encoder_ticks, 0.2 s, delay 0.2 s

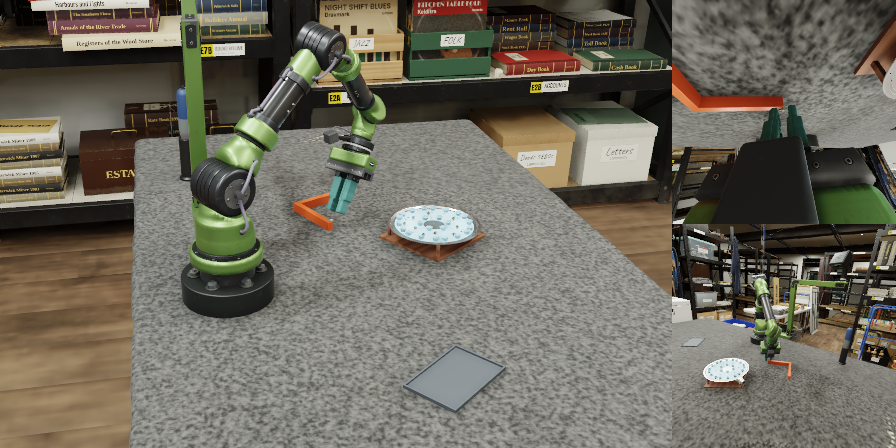R joints -29 43 19 93 -38 94 -18, 258 243 809, -39 -35 -85, 67 -74 0, 13. Camera -90 -1337 1534, 19 88 -43, 98 -21 1
1714,2537,2265,3101,1611,3113,1843,13

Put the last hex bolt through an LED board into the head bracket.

1787,2588,2228,3057,1743,3182,1945,13
